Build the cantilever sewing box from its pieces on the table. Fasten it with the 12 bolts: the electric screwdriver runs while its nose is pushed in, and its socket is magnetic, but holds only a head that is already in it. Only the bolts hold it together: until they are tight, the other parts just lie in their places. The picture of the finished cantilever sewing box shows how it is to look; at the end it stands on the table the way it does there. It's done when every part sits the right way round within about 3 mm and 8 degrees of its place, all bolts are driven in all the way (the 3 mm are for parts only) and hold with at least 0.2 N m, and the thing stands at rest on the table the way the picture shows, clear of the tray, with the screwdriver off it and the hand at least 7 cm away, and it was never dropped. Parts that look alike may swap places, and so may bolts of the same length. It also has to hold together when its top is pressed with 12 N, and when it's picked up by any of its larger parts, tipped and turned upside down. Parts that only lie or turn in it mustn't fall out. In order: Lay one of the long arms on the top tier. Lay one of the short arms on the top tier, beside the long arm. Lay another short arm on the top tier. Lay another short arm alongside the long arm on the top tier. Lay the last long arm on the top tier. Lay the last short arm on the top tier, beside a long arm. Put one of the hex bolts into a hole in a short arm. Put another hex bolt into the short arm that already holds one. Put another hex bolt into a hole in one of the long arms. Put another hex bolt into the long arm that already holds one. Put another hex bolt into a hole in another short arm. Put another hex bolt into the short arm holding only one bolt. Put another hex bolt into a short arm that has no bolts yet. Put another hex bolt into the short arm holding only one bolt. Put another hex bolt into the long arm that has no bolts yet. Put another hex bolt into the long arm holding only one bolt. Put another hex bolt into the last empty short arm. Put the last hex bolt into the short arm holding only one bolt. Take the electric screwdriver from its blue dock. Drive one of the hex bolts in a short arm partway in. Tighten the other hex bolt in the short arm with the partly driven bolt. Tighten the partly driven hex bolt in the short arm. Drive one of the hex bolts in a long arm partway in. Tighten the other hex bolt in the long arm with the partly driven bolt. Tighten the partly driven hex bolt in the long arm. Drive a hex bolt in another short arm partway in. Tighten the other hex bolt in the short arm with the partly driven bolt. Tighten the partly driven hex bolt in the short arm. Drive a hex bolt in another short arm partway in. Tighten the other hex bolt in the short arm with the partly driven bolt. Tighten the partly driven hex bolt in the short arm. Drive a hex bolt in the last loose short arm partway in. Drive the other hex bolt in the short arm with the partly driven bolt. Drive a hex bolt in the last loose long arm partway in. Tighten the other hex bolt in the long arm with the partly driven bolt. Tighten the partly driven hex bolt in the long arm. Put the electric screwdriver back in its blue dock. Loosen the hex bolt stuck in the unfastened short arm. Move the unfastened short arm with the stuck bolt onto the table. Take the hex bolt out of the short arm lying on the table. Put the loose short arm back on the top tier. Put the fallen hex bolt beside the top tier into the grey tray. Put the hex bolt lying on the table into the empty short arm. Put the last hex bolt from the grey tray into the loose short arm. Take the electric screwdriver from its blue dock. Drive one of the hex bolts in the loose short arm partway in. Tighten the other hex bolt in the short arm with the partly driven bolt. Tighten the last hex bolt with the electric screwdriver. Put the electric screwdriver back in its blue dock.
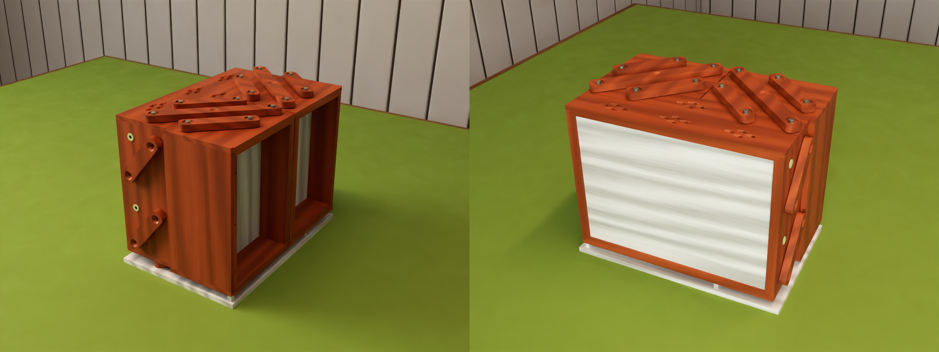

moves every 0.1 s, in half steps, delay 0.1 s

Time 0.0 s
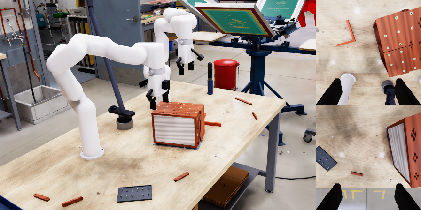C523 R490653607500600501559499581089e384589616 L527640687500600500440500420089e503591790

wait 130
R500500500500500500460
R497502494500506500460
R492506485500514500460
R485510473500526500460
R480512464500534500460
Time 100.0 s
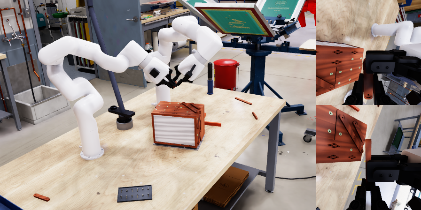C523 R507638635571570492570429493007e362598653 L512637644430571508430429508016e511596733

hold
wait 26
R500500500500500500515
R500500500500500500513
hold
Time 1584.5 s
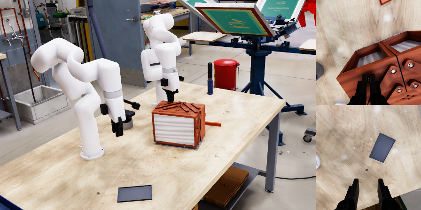C523 R446658557500600499544499410034e369591631 L504673676499600501572501430006e486588778

hold
hold
hold
hold
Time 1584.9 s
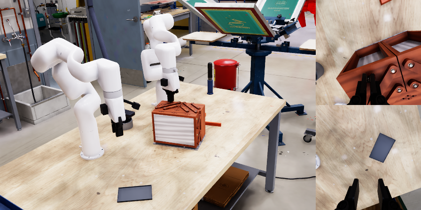C523 R446658557500600499544499410034e369591631 L504673676499600501572501430006e486588778

hold
hold
hold
hold
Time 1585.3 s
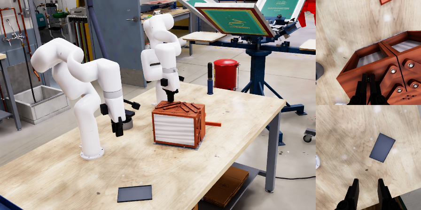C523 R446658557500600499544499410034e369591631 L504673676499600501572501430006e486588778

hold
hold
hold
hold
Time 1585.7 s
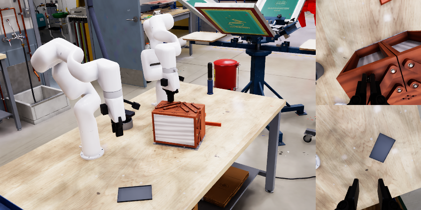C523 R446658557500600499544499410034e369591631 L504673676499600501572501430006e486588778

hold
hold
hold
hold
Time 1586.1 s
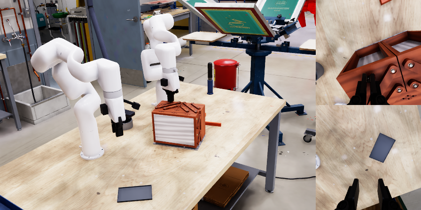C523 R446658557500600499544499410034e369591631 L504673676499600501572501430006e486588778

hold
hold
hold
hold
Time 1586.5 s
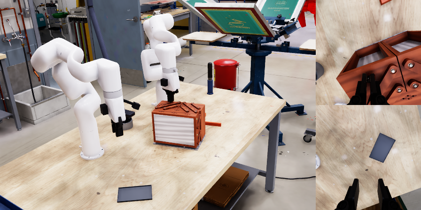C523 R446658557500600499544499410034e369591631 L504673676499600501572501430006e486588778

hold
L500500500500490500500
L500500500500474500500
L500500500500460498500
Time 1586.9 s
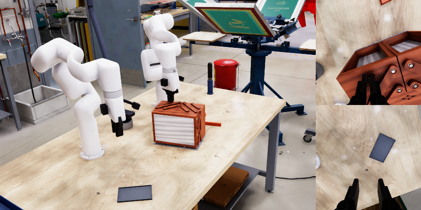C523 R446658557500600499544499410034e369591631 L504673676499600501573501432006e486588778

L500500500500456498500
L500500500500456500500
L500500500500456500500
L500500500500464500500
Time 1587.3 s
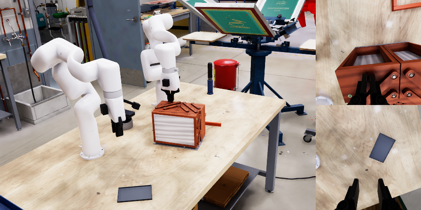C523 R446658557500600499544499410034e369591631 L504673676500600501589501455006e484588778

hold
hold
hold
hold
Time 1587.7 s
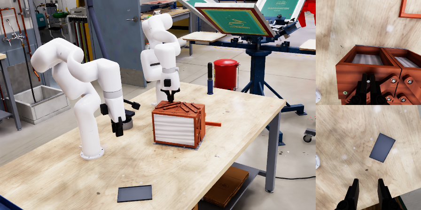C523 R446658557500600499544499410034e369591631 L505673676500600501595501470006e484588778

L500500500502488502500
L500500500502458502500
L500500500500430500500
L500500500500430500500
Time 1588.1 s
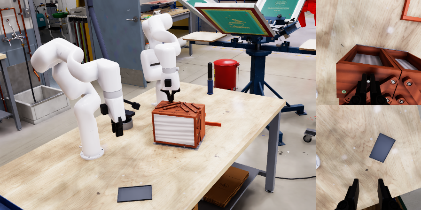C523 R446658557500600499544499410034e369591631 L505673676499600501598501481006e484588777

L500500500500458500500
hold
hold
hold
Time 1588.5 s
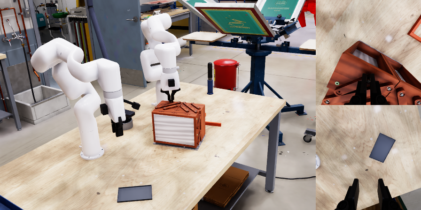C523 R446658557500600499544499410034e369591631 L505673676499600501599501514006e482588777

L498500500500492500500
L498500500500464500500
L500500502500436500500
L500500502500428500500
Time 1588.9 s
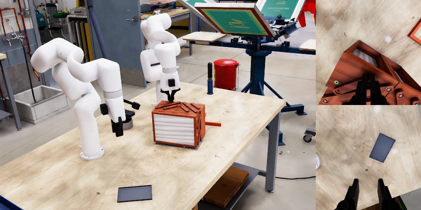C523 R446658557500600499544499410034e369591631 L505673676499600501597501523006e482588777

L498500500500450500500
L498500500
hold
hold
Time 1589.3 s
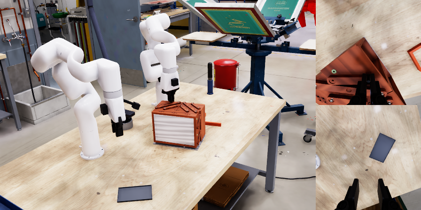C523 R446658557500600499544499410034e369591631 L505673676499600500584501554006e480588777

L498500500500500502515
L498500500500500500507
hold
hold
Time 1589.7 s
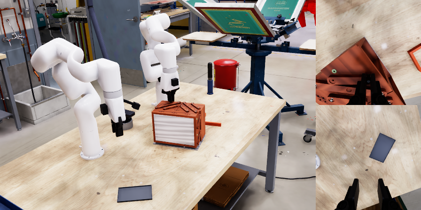C523 R446658557500600499544499410034e369591631 L505673676499600500584501554013e480588777

hold
hold
hold
hold
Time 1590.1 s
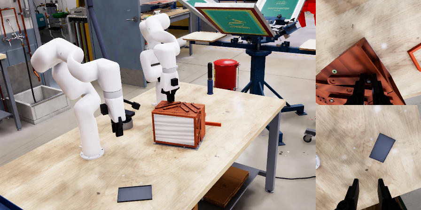C523 R446658557500600499544499410034e369591631 L505673676499600500584501554013e480588777

hold
hold
hold
hold
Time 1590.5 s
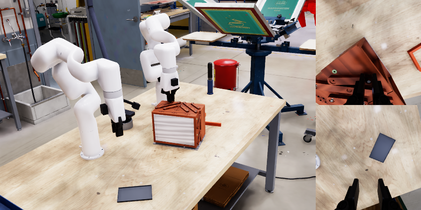C523 R446658557500600499544499410034e369591631 L505673676499600500584501554013e480588777

hold
hold
hold
hold
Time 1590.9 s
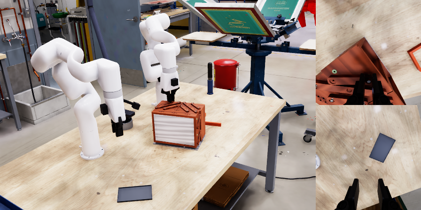C523 R446658557500600499544499410034e369591631 L505673676499600500584501554013e480588777

hold
hold
hold
hold
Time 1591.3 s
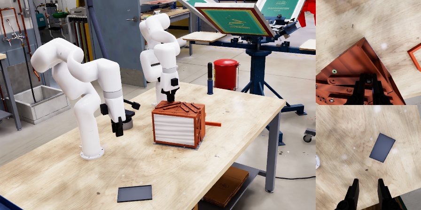C523 R446658557500600499544499410034e369591631 L505673676499600500584501554013e480588777

hold
hold
hold
hold
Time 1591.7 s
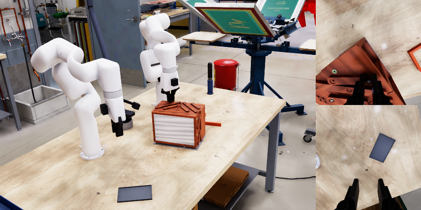C523 R446658557500600499544499410034e369591631 L505673676499600500584501554013e480588777

hold
hold
hold
hold
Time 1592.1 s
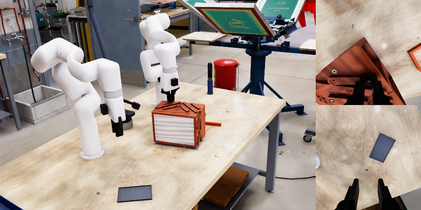C523 R446658557500600499544499410034e369591631 L505673676499600500584501554013e480588777

hold
hold
hold
hold
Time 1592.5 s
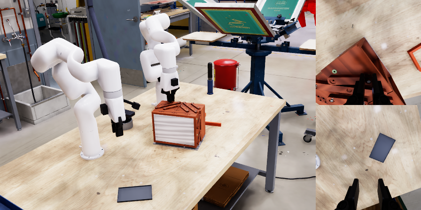C523 R446658557500600499544499410034e369591631 L505673676499600500584501554013e480588777

hold
hold
hold
hold
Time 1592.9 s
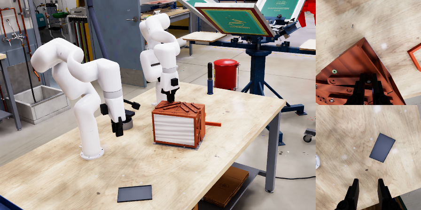C523 R446658557500600499544499410034e369591631 L505673676499600500584501554013e480588777

hold
hold
hold
hold
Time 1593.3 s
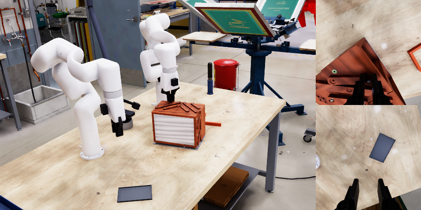C523 R446658557500600499544499410034e369591631 L505673676499600500584501554013e480588777

hold
hold
hold
hold
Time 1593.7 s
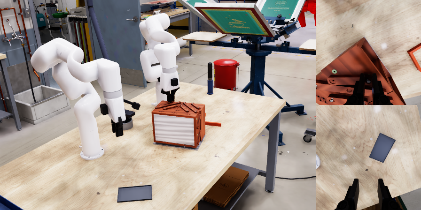C523 R446658557500600499544499410034e369591631 L505673676499600500584501554013e480588777

hold
hold
hold
hold
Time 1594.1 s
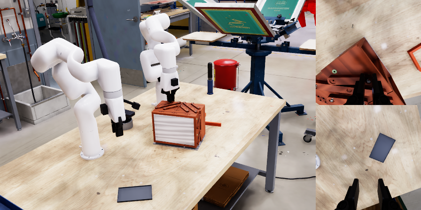C523 R446658557500600499544499410034e369591631 L505673676499600500584501554013e480588777

hold
hold
hold
hold
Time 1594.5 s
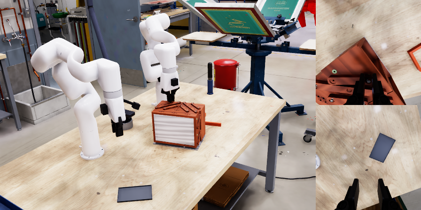C523 R446658557500600499544499410034e369591631 L505673676499600500584501554013e480588777

hold
hold
hold
hold
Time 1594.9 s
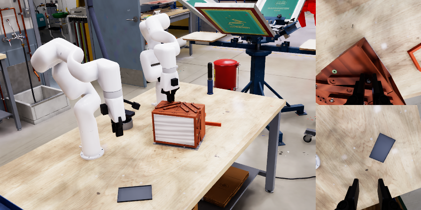C523 R446658557500600499544499410034e369591631 L505673676499600500584501554013e480588777

hold
hold
hold
hold
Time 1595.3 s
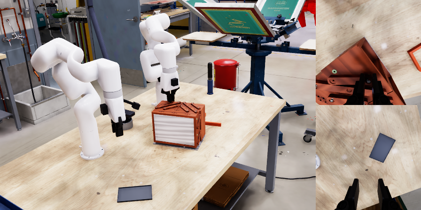C523 R446658557500600499544499410034e369591631 L505673676499600500584501554013e480588777

hold
hold
hold
hold
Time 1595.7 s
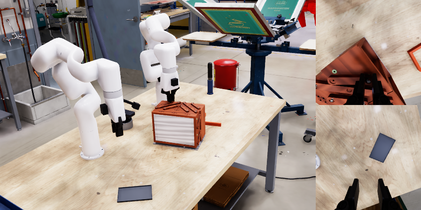C523 R446658557500600499544499410034e369591631 L505673676499600500584501554013e480588777

hold
hold
hold
hold
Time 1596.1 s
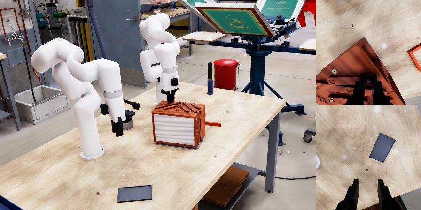C523 R446658557500600499544499410034e369591631 L505673676499600500584501554013e480588777

L500500500500502500500
L500500500500510500500
L500500500500520500500
L500500500500528500500
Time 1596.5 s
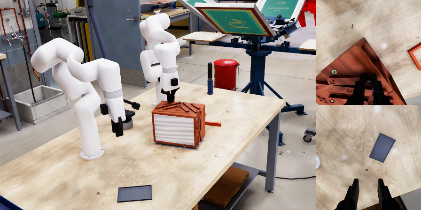C523 R446658557500600499544499410034e369591631 L505673676499600500585501552013e480588777

L500500500500534500500
L502500500500538500500
L502500500500540500500
L500500500500538500500
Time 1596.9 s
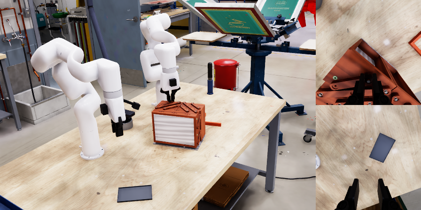C523 R446658557500600499544499410034e369591631 L505673676499600500595501531013e481588777

L500500500502538500500
L500500500502538500500
L500500500500538500500
L500500500500538500500
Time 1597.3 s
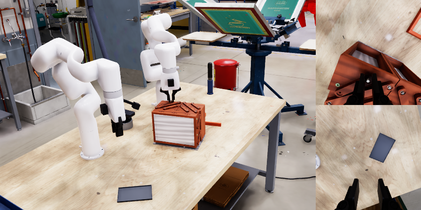C523 R446658557500600499544499410034e369591631 L505673676499600501600501504013e483588777

L500500500500538500500
L500500500500538500500
L500498500500538500500
L500498500500538500500
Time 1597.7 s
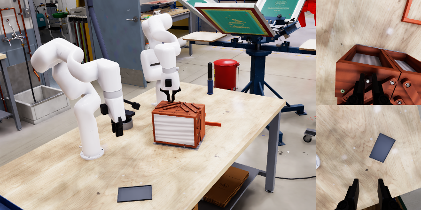C523 R446658557500600499544499410034e369591631 L505673676500600501597500477013e484588777

L500498500500538500500
L500500500500538500500
L500500500500538500500
L502500500500538500500
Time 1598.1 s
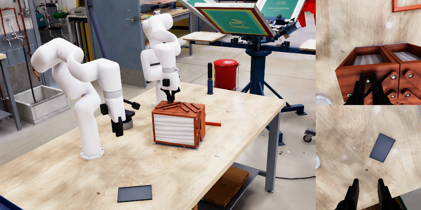C523 R446658557500600499544499410034e369591631 L505673676500600501587500451013e485588778

L500500500500538500500
L500500500500538500500
L500500500500538500500
L500500500500538500500
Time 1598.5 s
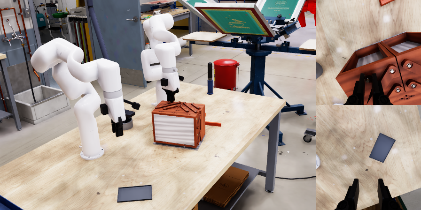C523 R446658557500600499544499410034e369591631 L505673676500600501570500429013e486588778

L500500500500538500500
L502500502500538500500
L500500500500536500500
L500498500500538500500
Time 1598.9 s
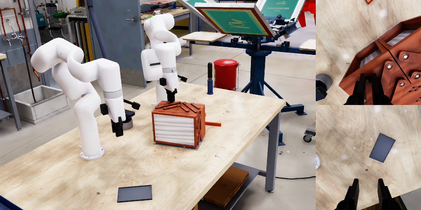C523 R446658557500600499544499410034e369591631 L505673676501600501549500413013e487588779

L500500500500534500500
L500500500500526500500
L498500500502518500500
hold
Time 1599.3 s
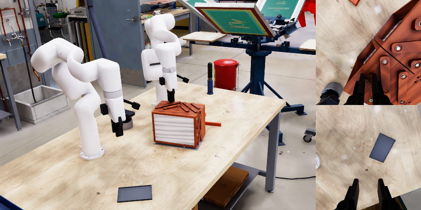C523 R446658557500600499544499410034e369591631 L504673676501600500527500404013e488588779

L500500500500504500500
hold
L500500500
hold
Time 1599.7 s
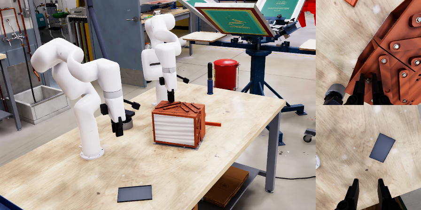C523 R446658557500600499544499410034e369591631 L504673676501600501523501403013e488588779

hold
hold
hold
hold
hold
hold
hold
hold
L500502500
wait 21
L500500500500500500487
hold
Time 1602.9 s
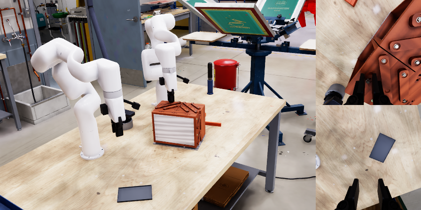C523 R446658557500600499544499410034e369591631 L504673676501600501523501403013e488588779

hold
hold
hold
hold
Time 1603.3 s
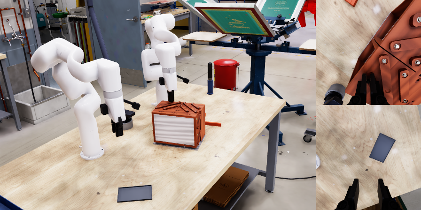C523 R446658557500600499544499410034e369591631 L504673676501600501523501403006e488588779

hold
hold
hold
hold
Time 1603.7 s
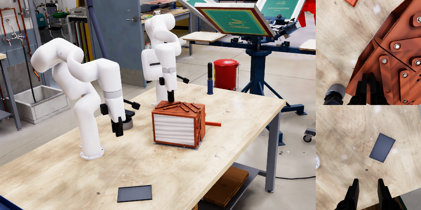C523 R446658557500600499544499410034e369591631 L504673676501600501523501403006e488588779

hold
hold
hold
hold
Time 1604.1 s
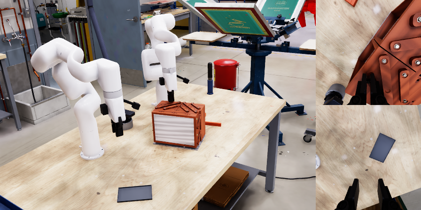C523 R446658557500600499544499410034e369591631 L504673676501600501523501403006e488588779

hold
hold
hold
hold
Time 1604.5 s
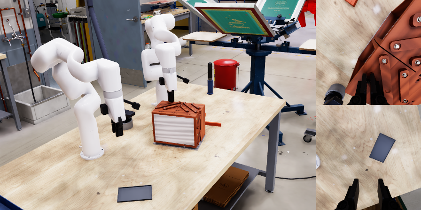C523 R446658557500600499544499410034e369591631 L504673676501600501523501403006e488588779

hold
hold
hold
hold
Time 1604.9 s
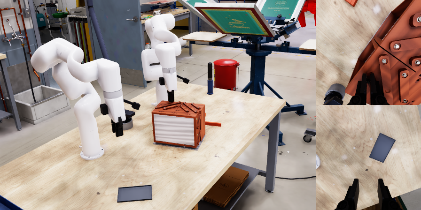C523 R446658557500600499544499410034e369591631 L504673676501600501523501403006e488588779

hold
L500500500500498500500
L500500500500490500500
L500500500500482500500
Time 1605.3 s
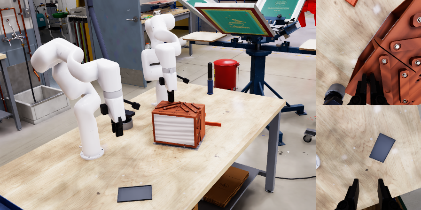C523 R446658557500600499544499410034e369591631 L504673676501600501524501403006e488588779

L500500500500476500500
L500500500500474500500
L500500500500474500500
L500500498500476500500
